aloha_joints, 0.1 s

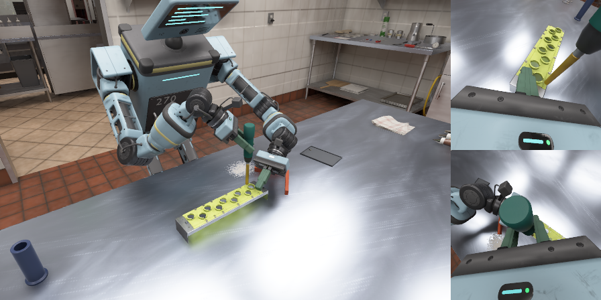R joints 82 9 -30 97 45 -87 -3, 624 -15 193, 47 56 -68, 77 -64 1, 29. L joints 84 18 -54 68 93 -46 129, 668 -4 59, 30 -84 -45, -94 -34 -1, 0. Torso joints 353. Base. Camera 1175 -518 601, -70 52 -49, 60 80 0
[1.472, 0.318, -0.938, 1.180, 1.631, -0.796, 2.249, 0.00, 1.434, 0.153, -0.532, 1.691, 0.778, -1.519, -0.059, 0.27, 0.353, 0.000, 0.000, 0.000]

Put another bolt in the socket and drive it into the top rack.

[1.473, 0.313, -0.944, 1.166, 1.627, -0.802, 2.248, 0.00, 1.431, 0.152, -0.535, 1.681, 0.777, -1.516, -0.063, 0.00, 0.353, 0.000, 0.000, 0.000]
